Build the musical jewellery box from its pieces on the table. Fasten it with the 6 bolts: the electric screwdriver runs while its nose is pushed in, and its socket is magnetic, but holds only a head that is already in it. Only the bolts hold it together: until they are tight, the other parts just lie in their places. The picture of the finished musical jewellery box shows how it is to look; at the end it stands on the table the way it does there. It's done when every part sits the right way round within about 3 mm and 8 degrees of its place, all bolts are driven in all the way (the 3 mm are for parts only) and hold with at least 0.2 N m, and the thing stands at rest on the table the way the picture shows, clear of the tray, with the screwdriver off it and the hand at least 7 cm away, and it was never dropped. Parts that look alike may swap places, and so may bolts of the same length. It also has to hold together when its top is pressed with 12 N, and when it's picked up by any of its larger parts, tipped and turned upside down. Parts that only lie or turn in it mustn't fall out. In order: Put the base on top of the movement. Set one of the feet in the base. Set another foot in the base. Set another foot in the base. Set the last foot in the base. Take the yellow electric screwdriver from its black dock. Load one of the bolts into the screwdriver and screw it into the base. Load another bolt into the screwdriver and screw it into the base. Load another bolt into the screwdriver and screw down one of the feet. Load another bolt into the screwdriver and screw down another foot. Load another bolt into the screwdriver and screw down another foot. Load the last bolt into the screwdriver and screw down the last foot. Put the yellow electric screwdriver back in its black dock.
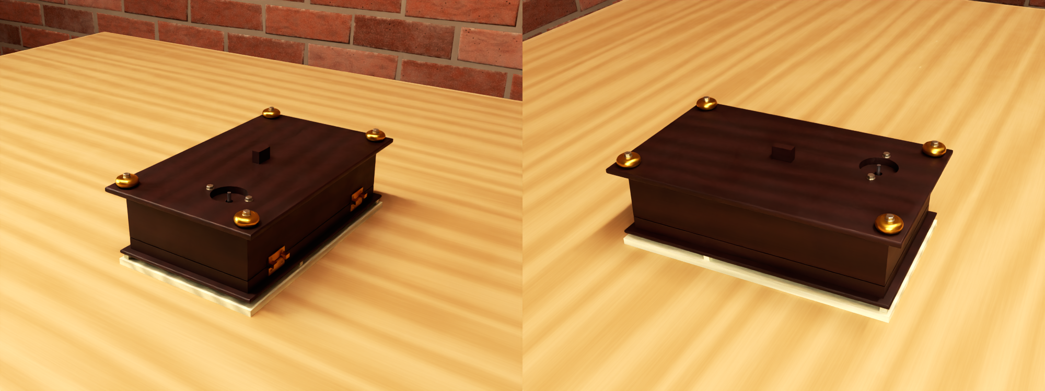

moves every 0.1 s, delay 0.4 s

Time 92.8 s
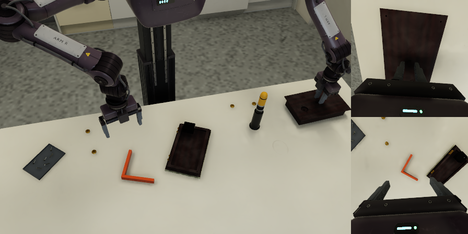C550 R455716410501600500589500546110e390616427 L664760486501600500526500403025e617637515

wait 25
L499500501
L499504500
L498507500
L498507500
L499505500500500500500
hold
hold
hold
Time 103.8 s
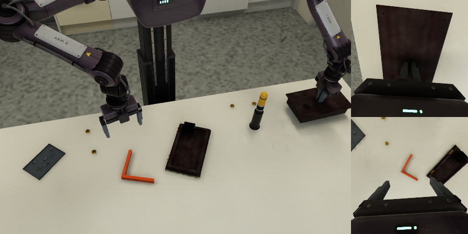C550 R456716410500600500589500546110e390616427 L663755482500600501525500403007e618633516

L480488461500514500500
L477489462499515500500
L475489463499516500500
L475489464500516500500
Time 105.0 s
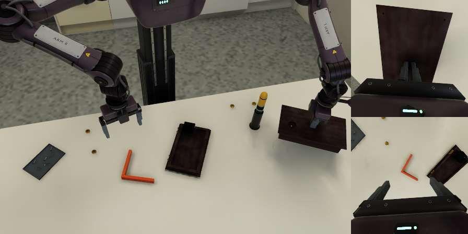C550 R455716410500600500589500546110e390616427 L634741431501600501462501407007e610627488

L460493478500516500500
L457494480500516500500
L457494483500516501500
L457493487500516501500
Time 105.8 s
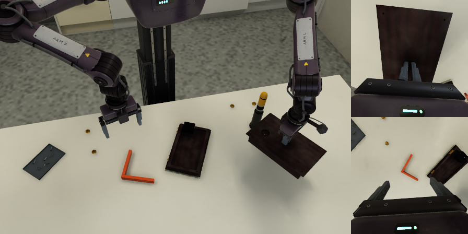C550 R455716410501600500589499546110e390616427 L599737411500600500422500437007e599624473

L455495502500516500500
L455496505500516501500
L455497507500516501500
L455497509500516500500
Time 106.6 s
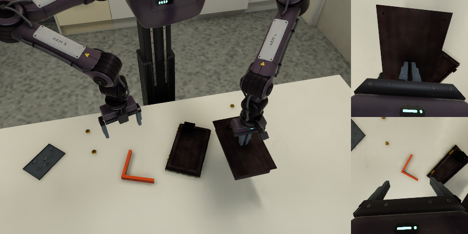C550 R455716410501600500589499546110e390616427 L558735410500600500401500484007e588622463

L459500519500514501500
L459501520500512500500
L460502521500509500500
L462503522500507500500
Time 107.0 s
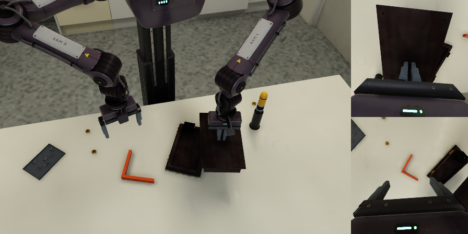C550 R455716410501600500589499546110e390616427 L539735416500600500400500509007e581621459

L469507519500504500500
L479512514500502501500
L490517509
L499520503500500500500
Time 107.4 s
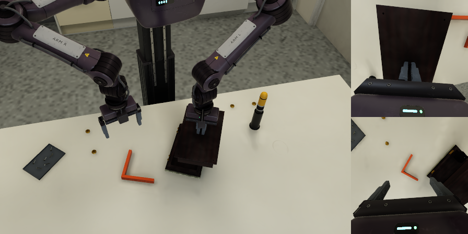C550 R455716410501600500589499546110e390616427 L521737425500600500403500524007e573624456

L501520501
L500517501
L500513502
L499509502
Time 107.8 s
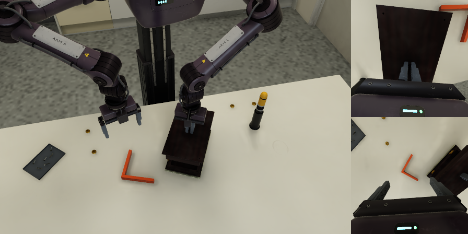C550 R455716410501600500589499546110e390616427 L515745428500600500403500525007e568630455

L500504502
hold
hold
hold
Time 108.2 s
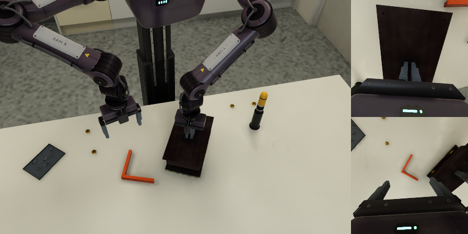C550 R455716410501600500589499546110e390616427 L515752428500600500403500525007e565635455

hold
hold
hold
hold
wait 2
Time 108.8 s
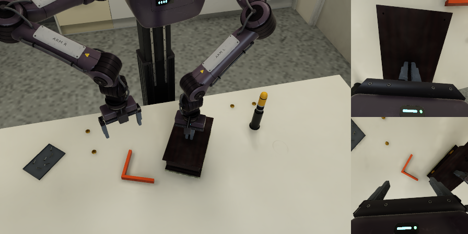C550 R455716410501600500589499546110e390616427 L515752428500600500403500525007e565635455

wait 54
L501498502
L502500503
L503501503
L502501502
L501501501
L500501501
L500500501
L500500502e500507502
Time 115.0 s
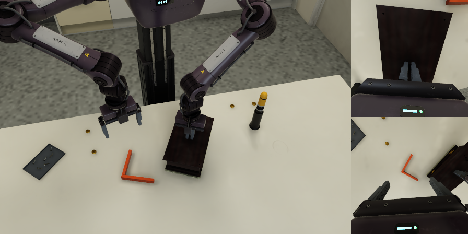C550 R455716410501600500589499546110e390616427 L516753429500600500403500525007e566636456

L500501502
L501502502e501509503
L500501502
L500501502
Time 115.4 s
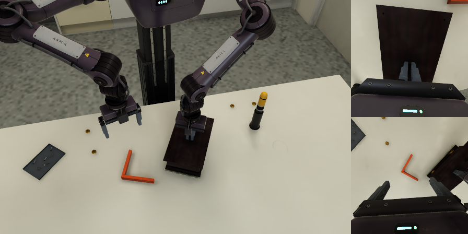C550 R455716410501600500589499546110e390616427 L515754428500600500403500525007e566637456

L500501501
L500501501
hold
L501499501
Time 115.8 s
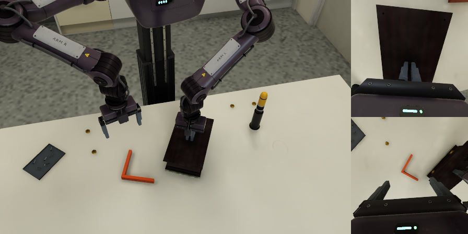C550 R455716410501600500589499546110e390616427 L515756429500600500403500525007e566640457

L501500501
hold
hold
hold
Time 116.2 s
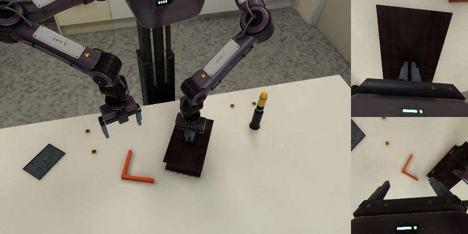C550 R455716410501600500589499546110e390616427 L515757429500600500403500525007e566640457

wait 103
L501501501500500500516
hold
hold
hold
hold
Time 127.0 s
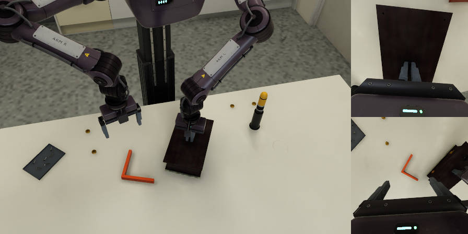C550 R455716410501600500589499546110e390616427 L515757429500600500403500526007e566640457

L500501502
hold
hold
L500498502
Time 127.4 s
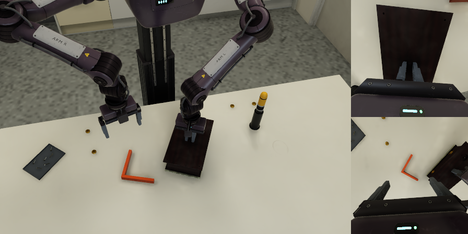C550 R455716410501600500589499546110e390616427 L516757428500600500403500525023e566641457

L500491502
L501482503
L506475506
L514473512500498500504
L525475520500495500500
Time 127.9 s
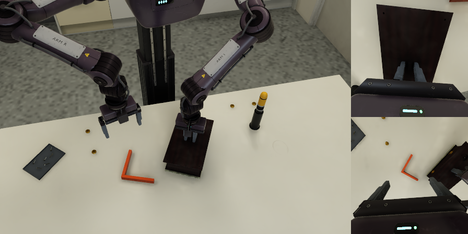C550 R455716410501600500589499546110e390616427 L515756429500600500403500526023e566640457

L533479527500493500500
L536483530500491500500
L536487532500489500500
L536490532500489500500
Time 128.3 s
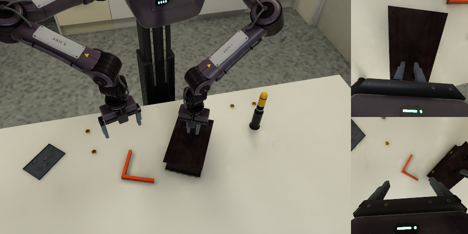C550 R455716410501600500589499546110e390616427 L522745434500600500402500522027e577632459

L537492532501489500500
L537493532501489500504
L538494532500489500500e531489535
L538496532500489500500e530493542
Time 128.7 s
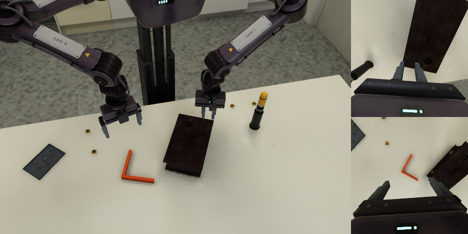C550 R455716410501600500589499546110e390616427 L538738447500600499400500507027e595628470

L539497532500488500500e530501552
L539499533500488500500e526503558
L539501533500489500500e520503561
L539503532500489499500
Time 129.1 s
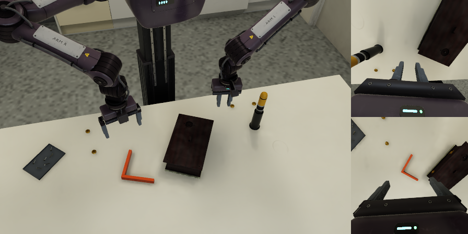C550 R455716410501600500589499546110e390616427 L554736461500600500401500489031e610624487

L537507532500489500500e507501557
L535510531500489500500
L534516530500489500500
L532522527500489500500
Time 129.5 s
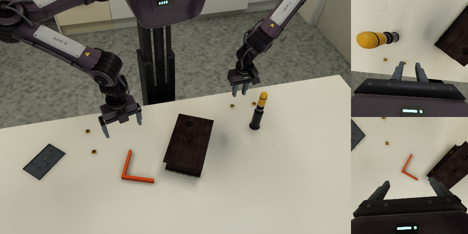C550 R455716410501600500589499546110e390617427 L572736475500600499404500471031e620624514

L529529524500489500500
L523536519500489499500
L516540514500491499500
L509541509500494500500e498519483
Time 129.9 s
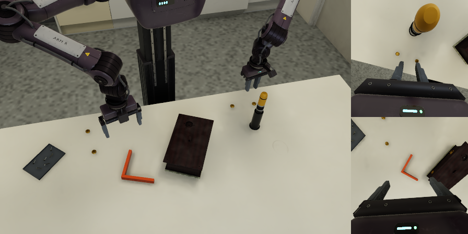C550 R455716410501600500589499546110e390617427 L587743488500600500411500455031e620624535

L504538505500497500500
L500531503e496520487
L499522501499499500500
L499515502
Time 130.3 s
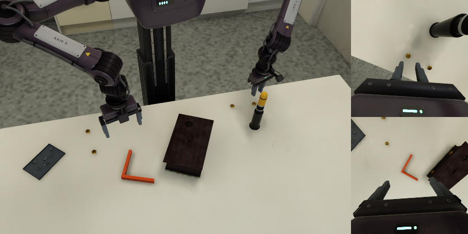C550 R455716410501600500589499546110e390617427 L595761495500600500417500444031e619630532

L500509501
L500504500
hold
hold
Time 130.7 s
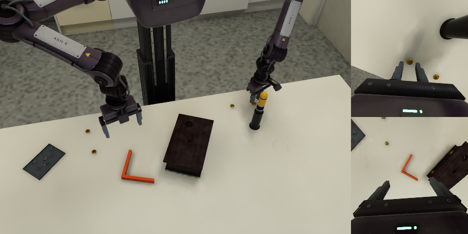C550 R455716410501600500589499546110e390616427 L595772495500600500418500442031e618637527

hold
hold
hold
hold
hold
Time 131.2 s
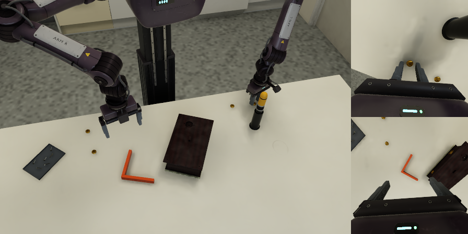C550 R455716410501600500589499546110e390616427 L595773495500600500418500442031e617638526

hold
hold
hold
L499499501
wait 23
L500503500
L500507500
L499508500
L499506500
hold
L500500501
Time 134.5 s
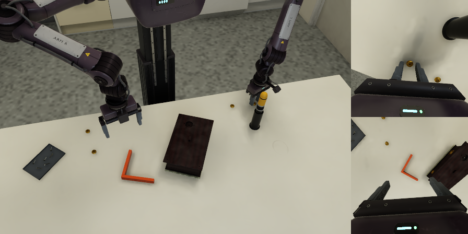C550 R455716410501600500589499546110e390616427 L595775495500600500418500442031e617639525

L500500501500500500468
hold
hold
hold
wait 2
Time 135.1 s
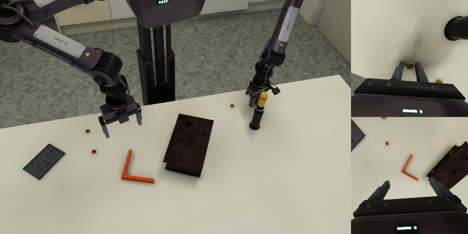C550 R455716410501600500589499546110e390616427 L595777495500600500418500442031e617640524

hold
hold
hold
hold
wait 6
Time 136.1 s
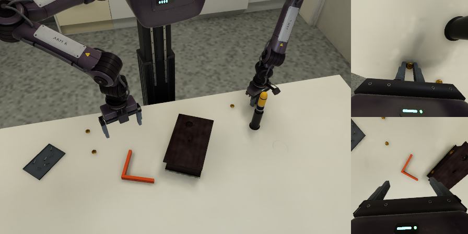C550 R455716410501600500589499546110e390616427 L596777495500600500418500442019e617640524

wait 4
L499499501
L499491501
L500480500
L499468499
L496458498
L492453495
L487452492
L480456485
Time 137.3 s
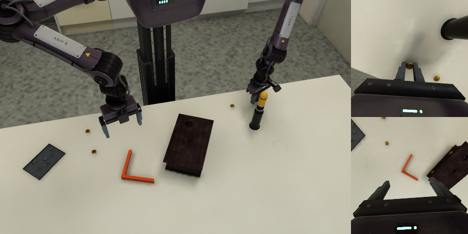C550 R455716410501600500589500546110e390616427 L595768495500600500418500442019e618635529

L473462479
L466471475
L461480471e502509459
L458489469
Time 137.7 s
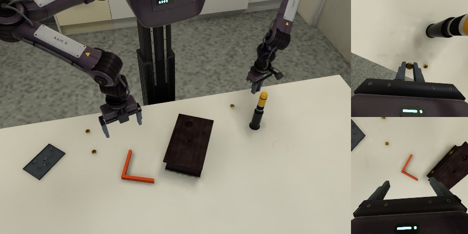C550 R455716410501600500589500546110e390616427 L589748491500600499418500442019e619626537

L457496469
L457501470
L457504471
L458507471
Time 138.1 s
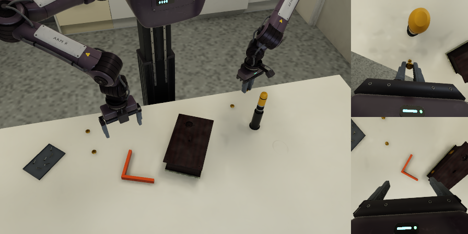C550 R455716410501600500589500546110e390617427 L573739478500600500418500442019e619630522

L459510471
L460515472e468518455
L464519475
L475523483
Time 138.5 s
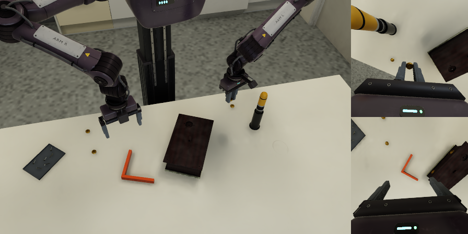C550 R455716410501600500589499546110e390617427 L554740464500600500418500442019e612639498

L487525491
L496521498
L501514501
L501507502
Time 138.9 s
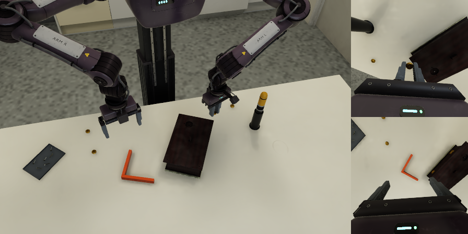C550 R455716410501600500589499546110e390616427 L539749453500600500418501442019e599647483

hold
hold
hold
hold
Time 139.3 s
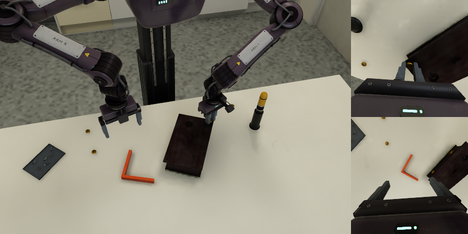C550 R455716410501600500589499546110e390616427 L538756452500600500418500442019e596651482

hold
hold
hold
hold
hold
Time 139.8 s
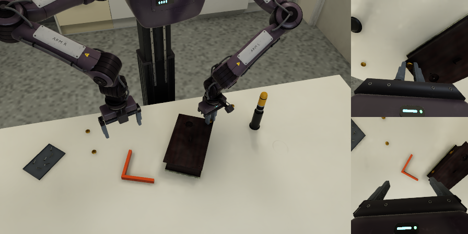C550 R455716410501600500589499546110e390616427 L538756452500600500418500442019e596651482

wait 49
L501500501
L501501501
L501502501
L500502501
L500502501
hold
hold
hold
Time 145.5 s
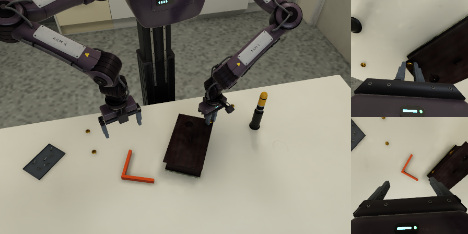C550 R455716410501600500589499546110e390616427 L538757452500600500418500442019e596651482

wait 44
L501500501500500500514
L501500501500500500510
hold
hold
L500500501
hold
hold
L500494501
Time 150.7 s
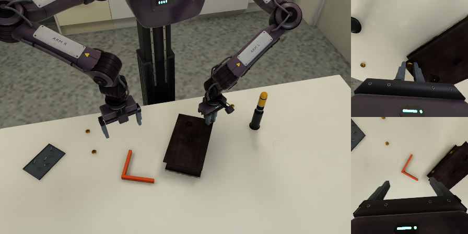C550 R455716410501600500589499546110e390616427 L538757452500600500418500442028e596651482

L500487501
L507483502499501500500
L516482505497503500500
L529486509492508501500
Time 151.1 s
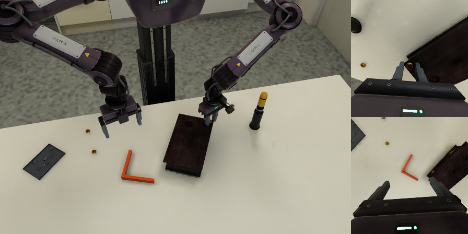C550 R455716410501600500589499546110e390616427 L538756452500600500418500442029e596651482

L538492513486514502505
L540496520483517501500e537475559
L538498526482517500503
L532500530482517499500
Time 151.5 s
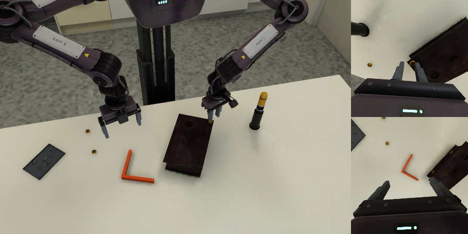C550 R455716410501600500589499546110e390616427 L545749453500600494415496448029e604645489

L526503533481516498500
L520506537480516496500e502494560
L516510540480516495500e496503551
L512516540480515494500e492513533
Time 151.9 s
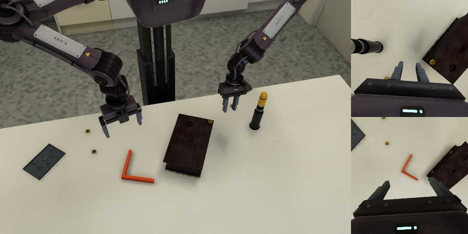C550 R455716410501600500589500546110e390616427 L561748464495595469405486474034e618635517

L507522536480514492500e489524517
Re501502499 L502528529482512493500e487535506
L498533521486509495500
L497531511492505496500
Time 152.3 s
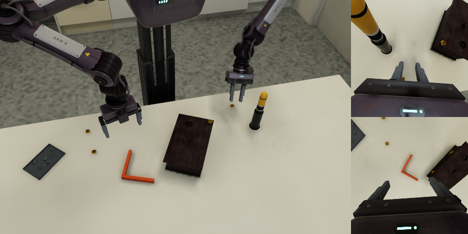C550 R455716410501600500589499546110e390616427 L569753480491583445401489501032e617635539

L497525505497502498500
L498518502
L498513501
L499508500
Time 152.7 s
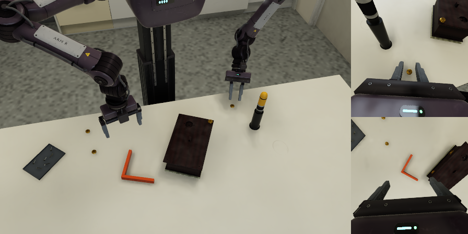C550 R455716410501600500589500546110e390617427 L569766489489571430401500516032e611651539

hold
hold
hold
hold
